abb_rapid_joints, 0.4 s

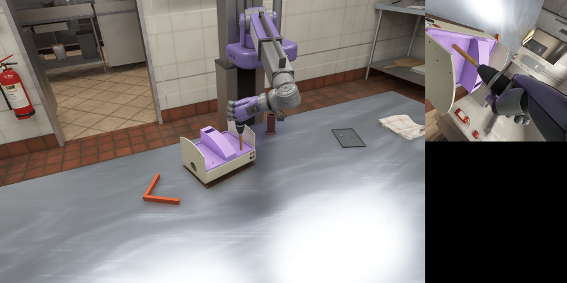R joints 20 81 238 -69 -102 10, 570 -392 223, -93 -29 -22, 34 -91 -24, 0, tips 37 65 102, 19 31 75, 6 29 74, -8 26 68, -19 29 65. Torso joints 682. Base. Camera 1470 -762 711, -80 27 -53, 35 93 -6
MoveAbsJ [19.7,80.9,238.1,-68.9,-101.7,10.0], vmax, fine, tool0;
g_MoveTo 0.0;
Set_thumb [36.6,65.0,102.2];
Set_index [19.0,31.0,75.4];
Set_middle [6.0,28.7,74.0];
Set_ring [-8.2,26.1,68.3];
Set_little [-18.7,29.0,64.5];
Set_torso [681.8];
Set_base [0.0,0.0,0.0];

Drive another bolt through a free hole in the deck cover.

MoveAbsJ [19.6,80.6,239.5,-69.1,-101.8,10.3], vmax, fine, tool0;
Set_thumb [34.4,72.0,98.1];
Set_index [19.7,31.0,55.4];
Set_middle [6.0,29.7,71.0];
Set_ring [-9.2,27.1,56.3];
Set_little [-14.6,30.5,62.3];
Set_base [0.1,0.0,0.0];
